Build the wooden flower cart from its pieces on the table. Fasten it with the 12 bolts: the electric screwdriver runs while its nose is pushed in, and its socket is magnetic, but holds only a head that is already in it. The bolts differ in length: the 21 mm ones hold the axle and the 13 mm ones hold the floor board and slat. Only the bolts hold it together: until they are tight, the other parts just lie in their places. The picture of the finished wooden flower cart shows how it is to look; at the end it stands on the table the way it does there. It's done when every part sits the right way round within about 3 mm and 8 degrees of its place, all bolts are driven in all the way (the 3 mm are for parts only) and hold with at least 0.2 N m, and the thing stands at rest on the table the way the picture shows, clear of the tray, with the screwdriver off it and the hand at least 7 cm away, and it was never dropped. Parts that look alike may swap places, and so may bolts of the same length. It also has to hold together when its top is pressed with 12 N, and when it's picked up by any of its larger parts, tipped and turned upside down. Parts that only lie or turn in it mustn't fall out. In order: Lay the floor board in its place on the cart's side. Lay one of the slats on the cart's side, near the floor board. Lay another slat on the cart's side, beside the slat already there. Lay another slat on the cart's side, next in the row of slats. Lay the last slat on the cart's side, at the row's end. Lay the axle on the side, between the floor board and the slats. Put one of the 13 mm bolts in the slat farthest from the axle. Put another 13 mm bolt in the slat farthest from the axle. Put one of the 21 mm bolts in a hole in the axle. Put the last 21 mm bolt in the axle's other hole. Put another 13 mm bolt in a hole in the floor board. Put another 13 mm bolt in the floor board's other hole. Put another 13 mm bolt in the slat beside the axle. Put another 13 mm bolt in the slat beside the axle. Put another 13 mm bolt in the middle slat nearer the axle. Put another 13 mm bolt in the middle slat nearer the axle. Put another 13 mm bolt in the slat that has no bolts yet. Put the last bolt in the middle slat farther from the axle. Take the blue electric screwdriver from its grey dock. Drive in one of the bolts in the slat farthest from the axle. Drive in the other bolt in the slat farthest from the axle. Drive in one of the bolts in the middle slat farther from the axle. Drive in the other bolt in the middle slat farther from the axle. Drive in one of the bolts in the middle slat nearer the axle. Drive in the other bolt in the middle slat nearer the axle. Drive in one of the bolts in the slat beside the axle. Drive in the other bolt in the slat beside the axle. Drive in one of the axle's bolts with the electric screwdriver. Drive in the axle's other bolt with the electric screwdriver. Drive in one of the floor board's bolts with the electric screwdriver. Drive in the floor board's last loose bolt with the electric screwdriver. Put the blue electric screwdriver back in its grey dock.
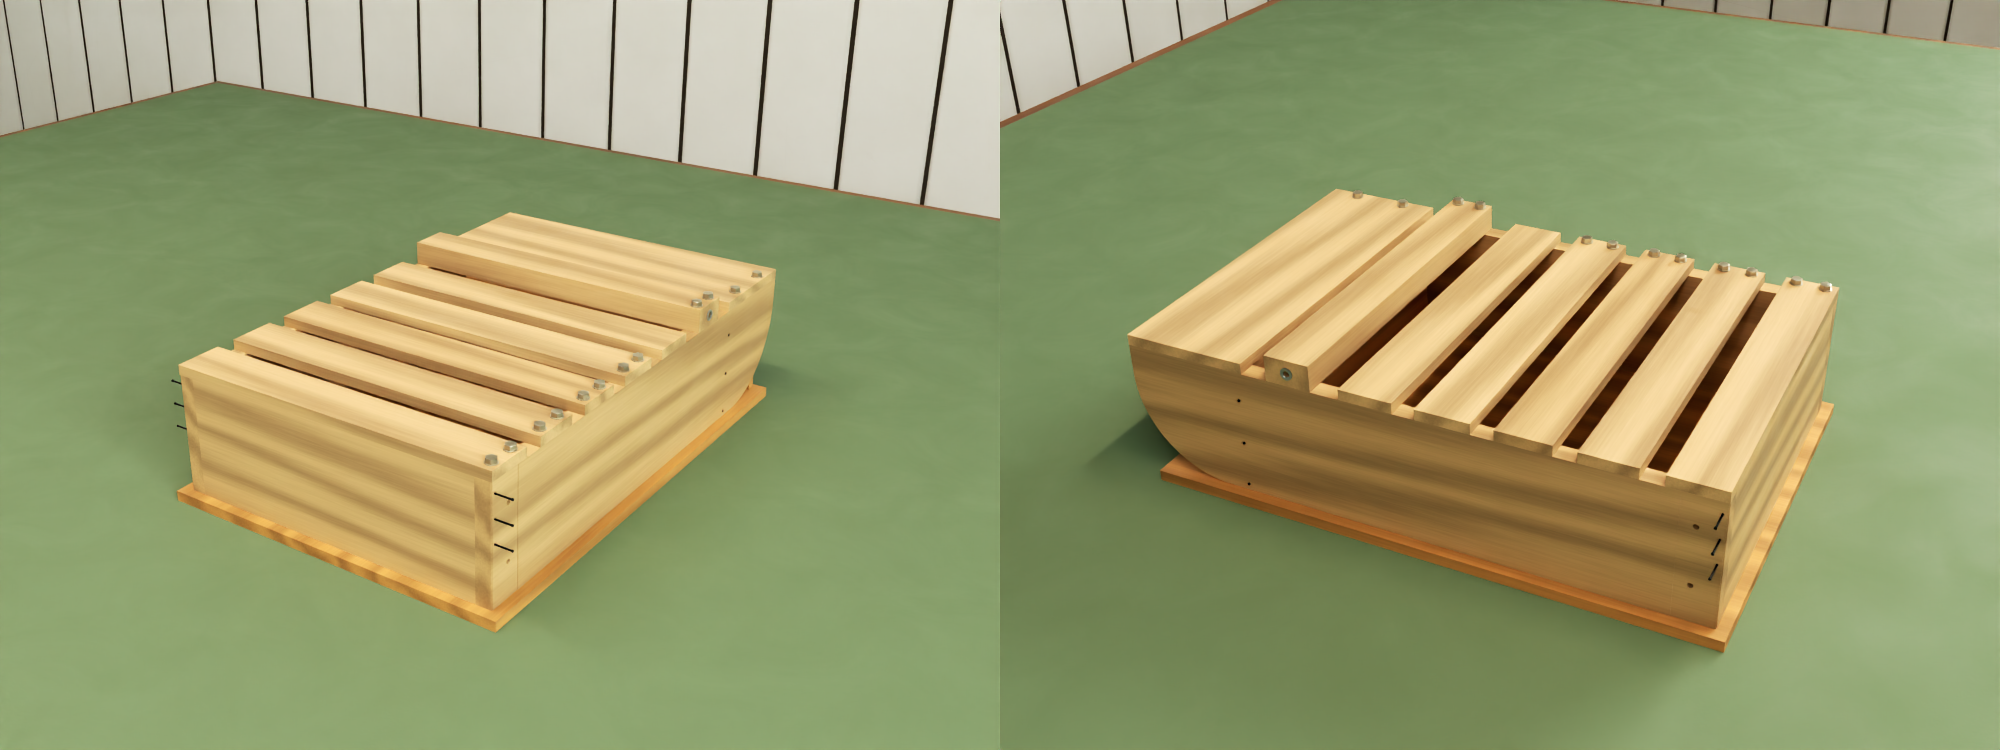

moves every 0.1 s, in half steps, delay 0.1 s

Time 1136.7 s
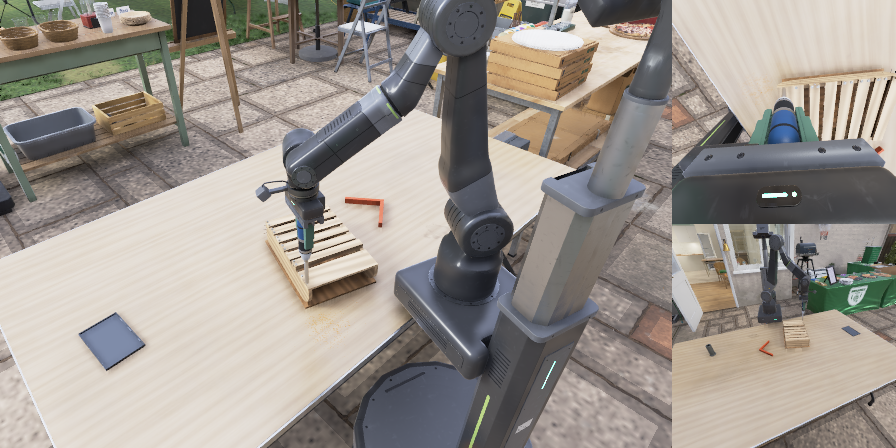C537 R481668452499600499456500590032e547544444

hold
R501506502
hold
R501508502
hold
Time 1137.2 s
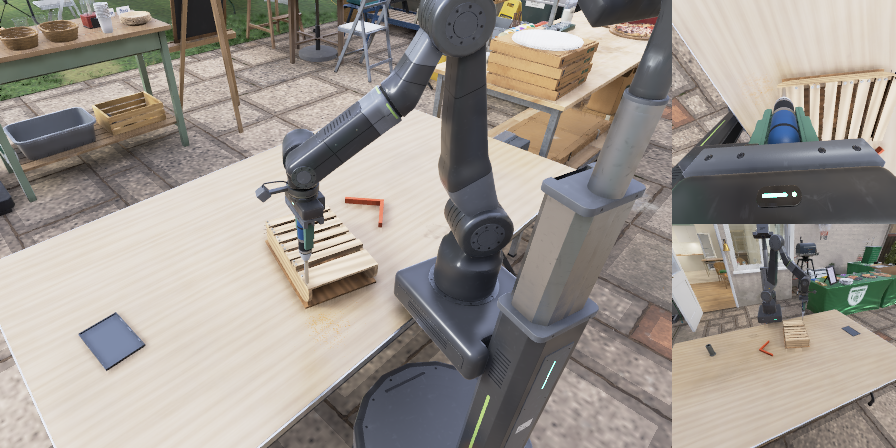C537 R481668452499600499456500590032e547544444

hold
hold
hold
hold
hold
